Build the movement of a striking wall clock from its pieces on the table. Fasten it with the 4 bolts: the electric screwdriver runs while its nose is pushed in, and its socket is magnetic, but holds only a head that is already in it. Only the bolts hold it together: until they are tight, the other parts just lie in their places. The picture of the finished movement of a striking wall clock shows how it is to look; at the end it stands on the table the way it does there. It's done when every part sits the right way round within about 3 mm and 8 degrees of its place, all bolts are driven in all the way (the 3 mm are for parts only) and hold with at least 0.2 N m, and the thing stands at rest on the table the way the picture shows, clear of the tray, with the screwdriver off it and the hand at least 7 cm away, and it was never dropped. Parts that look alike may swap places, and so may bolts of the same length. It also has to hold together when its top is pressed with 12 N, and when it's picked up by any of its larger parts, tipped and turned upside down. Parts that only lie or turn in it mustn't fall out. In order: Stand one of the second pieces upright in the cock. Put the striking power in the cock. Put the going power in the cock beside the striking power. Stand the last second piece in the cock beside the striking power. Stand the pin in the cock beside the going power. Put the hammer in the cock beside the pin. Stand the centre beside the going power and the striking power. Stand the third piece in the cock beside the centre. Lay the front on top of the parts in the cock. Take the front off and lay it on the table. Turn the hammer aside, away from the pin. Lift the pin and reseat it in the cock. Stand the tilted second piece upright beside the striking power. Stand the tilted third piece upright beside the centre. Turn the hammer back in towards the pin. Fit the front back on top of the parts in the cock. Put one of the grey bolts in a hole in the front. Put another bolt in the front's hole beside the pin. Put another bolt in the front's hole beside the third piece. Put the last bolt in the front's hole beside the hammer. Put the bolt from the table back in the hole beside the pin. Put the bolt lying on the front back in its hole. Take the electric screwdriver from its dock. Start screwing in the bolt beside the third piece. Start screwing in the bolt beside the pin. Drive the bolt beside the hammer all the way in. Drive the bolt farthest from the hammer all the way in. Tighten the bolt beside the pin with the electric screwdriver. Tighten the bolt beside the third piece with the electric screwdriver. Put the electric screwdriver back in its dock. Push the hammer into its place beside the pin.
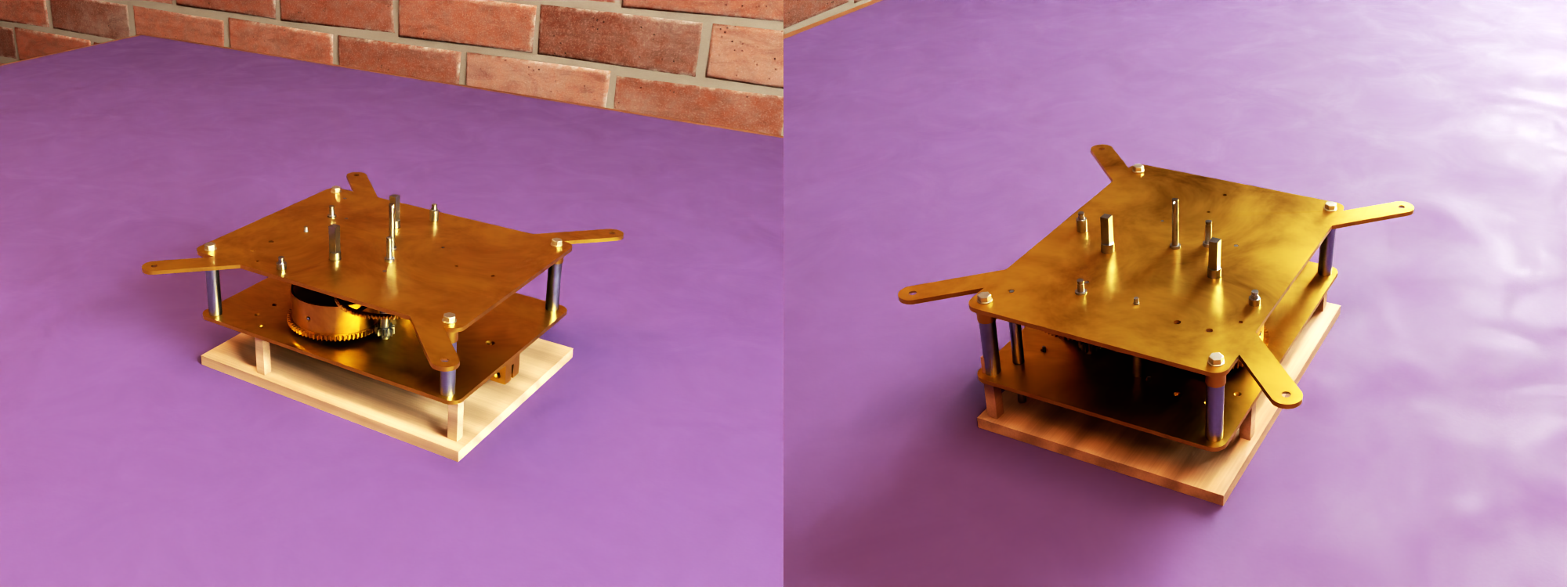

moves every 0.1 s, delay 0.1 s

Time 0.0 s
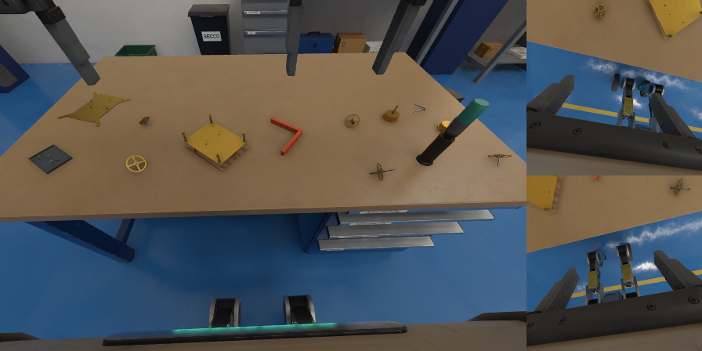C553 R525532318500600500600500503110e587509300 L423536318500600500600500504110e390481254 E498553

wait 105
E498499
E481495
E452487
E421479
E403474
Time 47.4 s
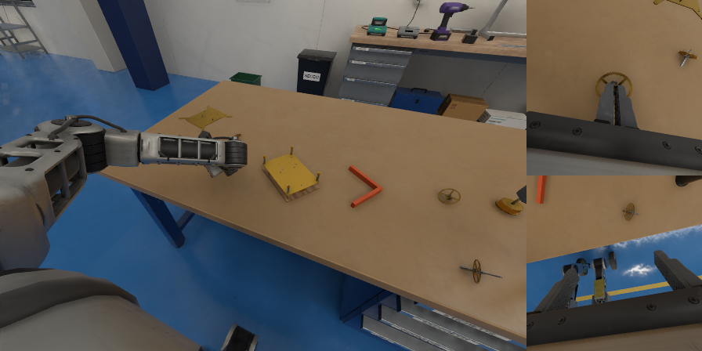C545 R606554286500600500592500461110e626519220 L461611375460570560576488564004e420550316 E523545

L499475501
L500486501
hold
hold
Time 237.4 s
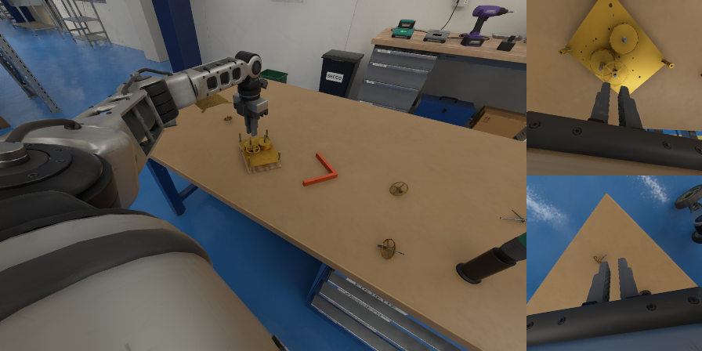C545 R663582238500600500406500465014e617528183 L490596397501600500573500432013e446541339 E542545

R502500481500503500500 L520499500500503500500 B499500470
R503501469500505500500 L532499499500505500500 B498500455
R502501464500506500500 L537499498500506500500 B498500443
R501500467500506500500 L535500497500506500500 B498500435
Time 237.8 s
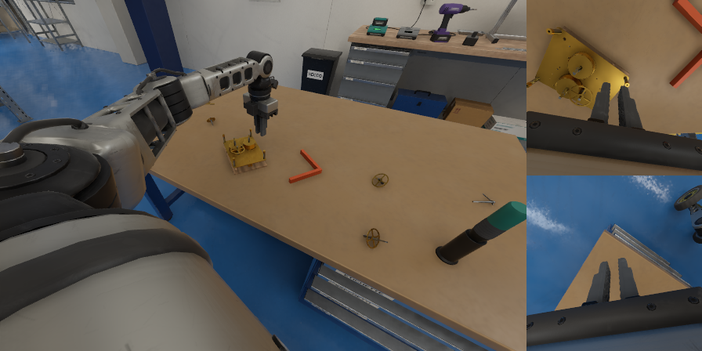C545 R664582229500600500405500470014e617528179 L500596397501600500569499428013e450541339 E542545

R500500474500505500500 L528500498500505500500 B498500432
R500500482 L518500499501503500500 B498500432
B498500436
R500499503 L496500500 B498500444
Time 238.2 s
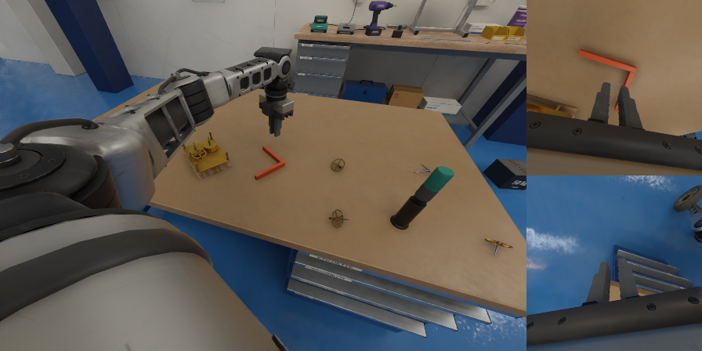C545 R664582219500600500403500475014e615529171 L510596396501600500565499424013e460541340 E542545

R499499514500498501500 L486500501500498500500e487497501 B498500455
R499499524500496500500 L476501502500496500500 B499500469
R499500532500495500500 L467501503500495500500 B500500485
R498500537500494500500 L462501503500494500500
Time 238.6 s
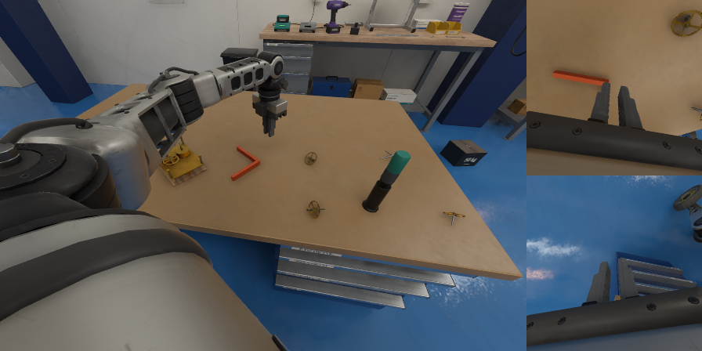C545 R664582226500600500404500472014e615529172 L503596396501600501568500426013e458541341 E542545

R497500533500494500500 L466500502500494499500
R498500521 L477500500499496499500
R500500510500499500500 L490499499
R500501504500499500500 L497500499
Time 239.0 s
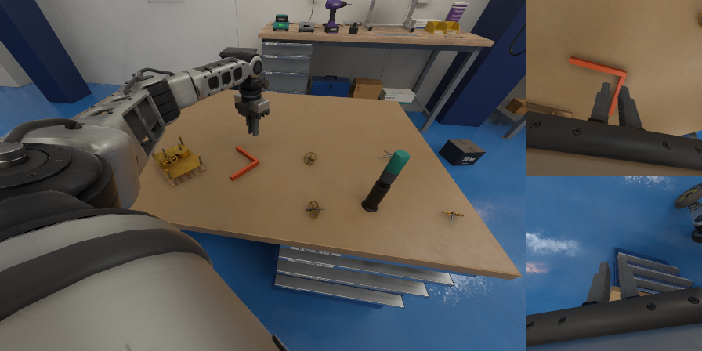C545 R663582238499600500406500466014e617529182 L491596397502600500573499431013e447541339 E542545

hold
R500500500 L499500500
hold
hold
hold
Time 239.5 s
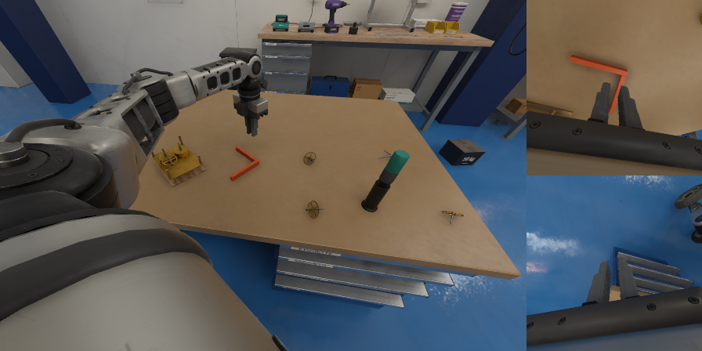C545 R663582238499600500406500465014e617529183 L490596397501600500573499431013e446541339 E542545

hold
L505501499501501498500
L517504497502505495500
L527507496504508492500
L535509495506509489500
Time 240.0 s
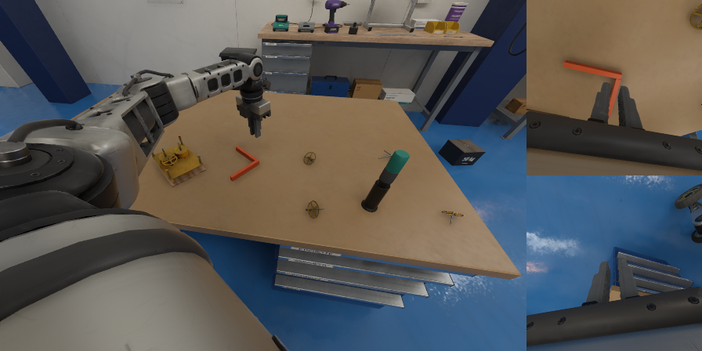C545 R663582238499600500406500465014e617529183 L495597396506600502569497428013e446542339 E542545

L537510495506509489500
L537508496506510489500
L537507496507510489500
L535509495508509489500
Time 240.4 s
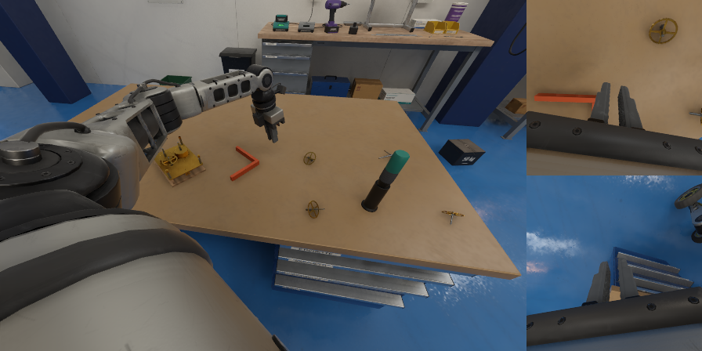C545 R663582238499600500406500465014e617529183 L511601394523597509557494418013e447545338 E542545

L534509494508509489500
L534508494508509490500
L534506494509509490500
L531505495508508491500
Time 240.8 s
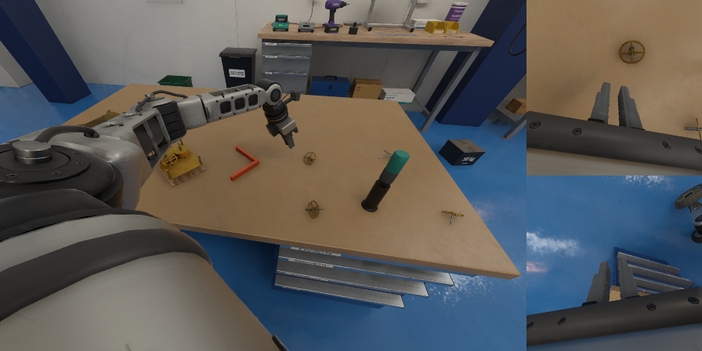C545 R663582238499600500406500465014e617529183 L526605392540590516544497410013e448550337 E542545

L524504497506506493500e505504499
L512503498
L502501500501500499500
hold
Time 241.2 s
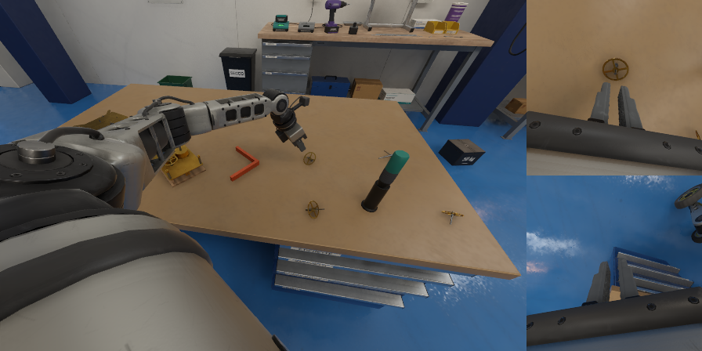C545 R663582238499600500406500465014e617529183 L535606390548585520538500407013e450552337 E542545

hold
L500500500
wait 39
L502502501502501499500
L505508502505504496500
L509514503508507494500
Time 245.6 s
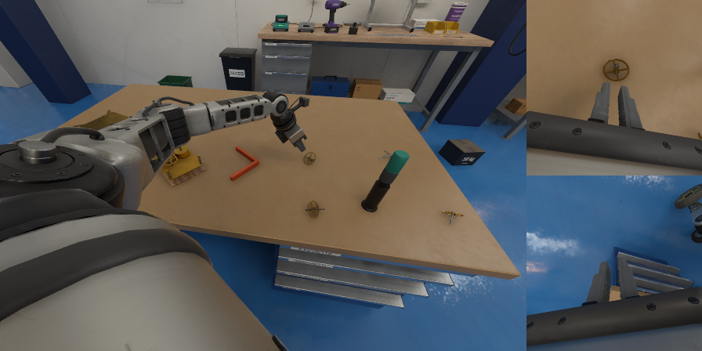C545 R663582238499600500406500465014e617529183 L535607391550584521537502407013e450553337 E542545

L510517503510508493500
L510517502511508493500
L510516502511508493500
L509515503509507494500
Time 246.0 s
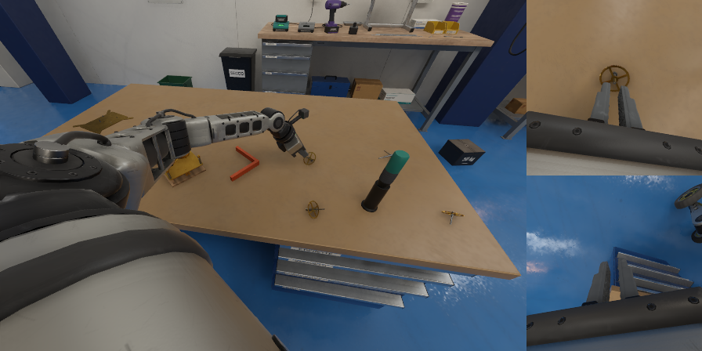C545 R663582238499600500406500465014e617529183 L539615392561575526526513404013e450558335 E542545

L508513503506504497500
L509511503503501499500
L509510504501500499500
L508508504
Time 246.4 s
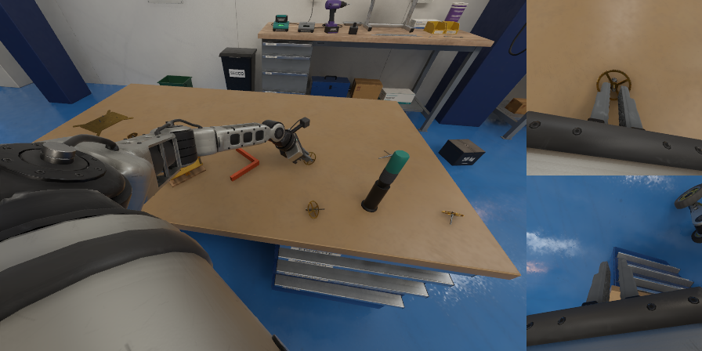C545 R663582238499600500406500465014e617529183 L543620393565570529522519404013e453562333 E542545

hold
L501500501
L500500500500500500487
hold
